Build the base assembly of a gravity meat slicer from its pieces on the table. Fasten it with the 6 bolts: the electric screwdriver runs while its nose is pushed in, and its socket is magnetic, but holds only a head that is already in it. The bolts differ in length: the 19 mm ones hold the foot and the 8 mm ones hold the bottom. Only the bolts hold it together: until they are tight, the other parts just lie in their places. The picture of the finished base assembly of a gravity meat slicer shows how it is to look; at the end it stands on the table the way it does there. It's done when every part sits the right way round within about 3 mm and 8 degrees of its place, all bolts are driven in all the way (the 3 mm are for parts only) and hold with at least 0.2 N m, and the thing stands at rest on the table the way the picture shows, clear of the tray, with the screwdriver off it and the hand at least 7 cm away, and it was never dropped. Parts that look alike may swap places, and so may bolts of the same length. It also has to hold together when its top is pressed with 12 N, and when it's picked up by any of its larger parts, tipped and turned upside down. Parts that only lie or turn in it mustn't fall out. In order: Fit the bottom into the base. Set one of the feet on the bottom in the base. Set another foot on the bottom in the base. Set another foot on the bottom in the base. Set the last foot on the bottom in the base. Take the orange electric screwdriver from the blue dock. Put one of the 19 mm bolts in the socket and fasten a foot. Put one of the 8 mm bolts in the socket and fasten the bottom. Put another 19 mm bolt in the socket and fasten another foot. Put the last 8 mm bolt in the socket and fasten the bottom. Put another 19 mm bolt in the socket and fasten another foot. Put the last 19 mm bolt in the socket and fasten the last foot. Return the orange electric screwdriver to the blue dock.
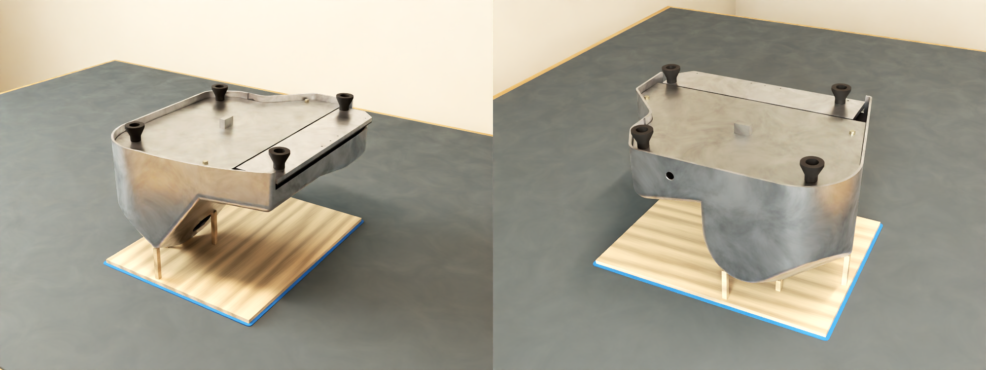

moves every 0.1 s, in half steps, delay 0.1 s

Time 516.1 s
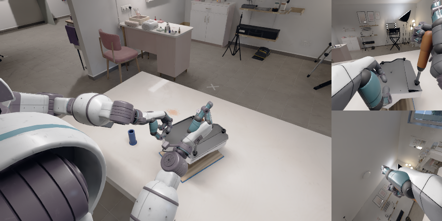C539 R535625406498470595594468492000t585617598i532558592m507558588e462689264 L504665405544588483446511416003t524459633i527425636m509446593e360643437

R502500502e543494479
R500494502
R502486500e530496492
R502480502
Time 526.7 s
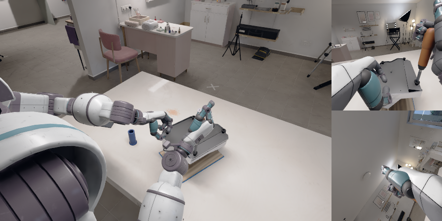C539 R536623406498469595595469491000t585617598i532557592m507557587e475686258 L504665405544588483446511416003t524459633i527425636m509446593e360643437

hold
hold
hold
hold
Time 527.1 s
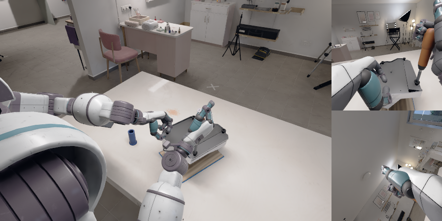C539 R536623406498469595595469491000t585617598i532557592m507557587e475686258 L504665405544588483446511416003t524459633i527425636m509446593e360643437

hold
hold
hold
hold
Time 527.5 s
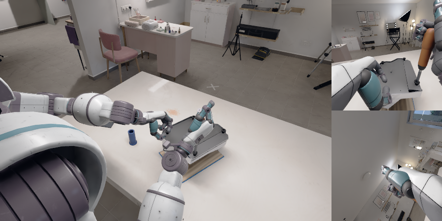C539 R536623406498469595595469491000t585617598i532557592m507557587e475686258 L504665405544588483446511416003t524459633i527425636m509446593e360643437

hold
hold
hold
hold
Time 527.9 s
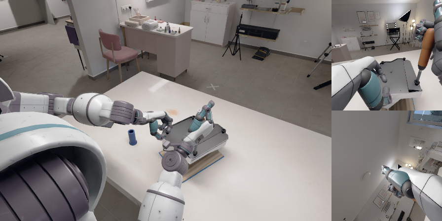C539 R536623406498469595595469491000t585617598i532557592m507557587e475686258 L504665405544588483446511416003t524459633i527425636m509446593e360643437

hold
hold
hold
R500504500
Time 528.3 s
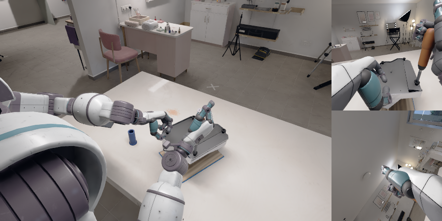C539 R536623406498469595595469491000t585617598i532557592m507557587e475686258 L504665405544588483446511416003t524459633i527425636m509446593e360643437

hold
R500506500
R500506500
R500508500
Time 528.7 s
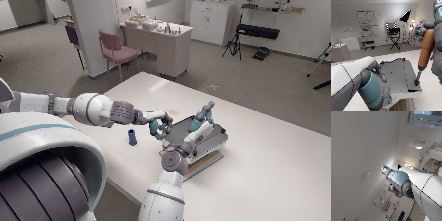C539 R536623405498469595595469491000t585617598i532557592m507557587e475686257 L504665405544588483446511416003t524459633i527425636m509446593e360643437

hold
hold
R502506500i500500496
Ri500500495
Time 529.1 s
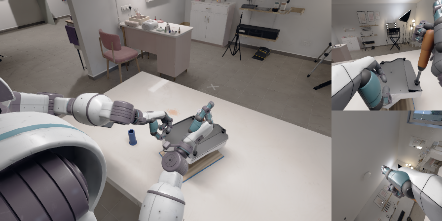C539 R536624406498469595595469492000t585617598i532556591m507557587e476686257 L504665405544588483446511416003t524459633i527425636m509446593e360643437

Rm500501495
R500506500
hold
R500508500
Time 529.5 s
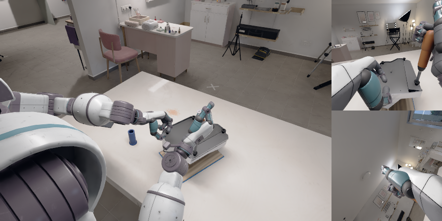C539 R536624405498469595595469492000t585617598i532557591m507557587e476686257 L504665405544588483446511416003t524459633i527425636m509446593e360643437

hold
hold
hold
hold
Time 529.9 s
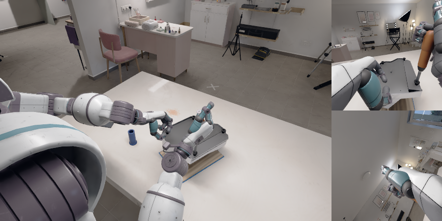C539 R536625405498469595595469492000t585617598i532557591m507557587e476686257 L504665405544588483446511416003t524459633i527425636m509446593e360643437

R502508502
hold
hold
hold
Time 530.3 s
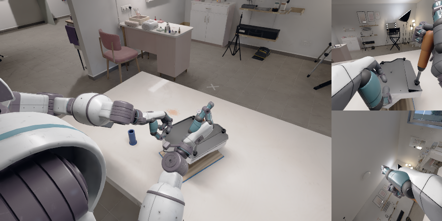C539 R536625406498470595595469492000t585617598i532557591m507557587e476686257 L504665405544588483446511416003t524459633i527425636m509446593e360643437

hold
hold
Re457510521
Re457510521
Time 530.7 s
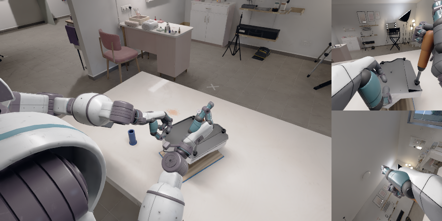C539 R536625406498470595595468492000t585617598i532557591m507557587e475686257 L504665405544588483446511416003t524459633i527425636m509446593e360643437

Re496502500
R502506500e529496484
Re529494486
Re529494486
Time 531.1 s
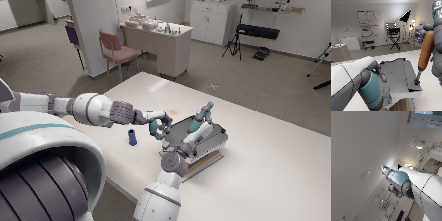C539 R536625406498470595595468492000t585617598i532557591m507557587e466688261 L504665405544588482446511416003t524459633i527425636m509446593e360643437

Re529494486
Re525496486
Re525496486
Re527496486
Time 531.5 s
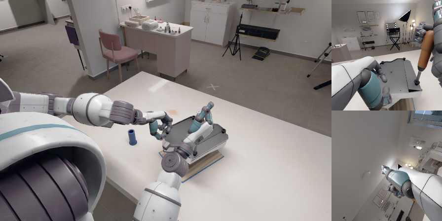C539 R536625405498470595595468492000t585617598i532557591m507557587e466688261 L504665405544588483446511416003t524459633i527425636m509446593e360643437

Re527496486
Re527496486
Re525496486
Re527494486
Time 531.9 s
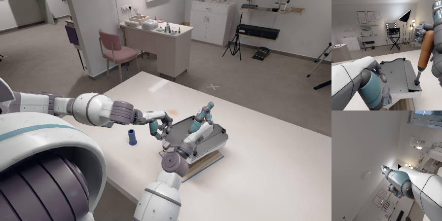C539 R536625405498470595595468492000t585617598i532557591m507557587e466688261 L504665405544588483446511416003t524459633i527425636m509446593e360643437

Re527494486
Re527496486
Re523496489
Re523496489
